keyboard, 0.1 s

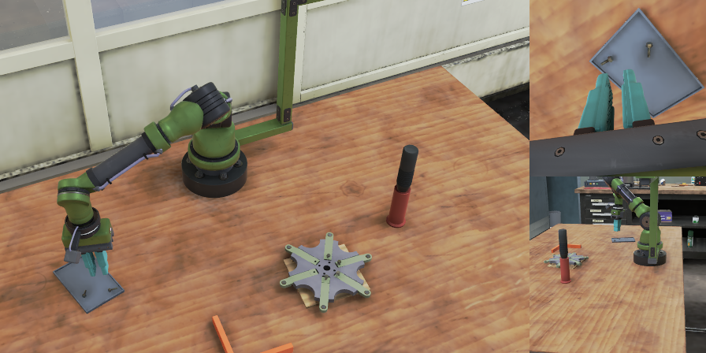R -327 1212 1017, 9 100 -2, -99 9 -10, 15. Camera 1290, 2 68 74, 100 -3 0

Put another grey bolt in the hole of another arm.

> a10 f3 s2 e1 j1
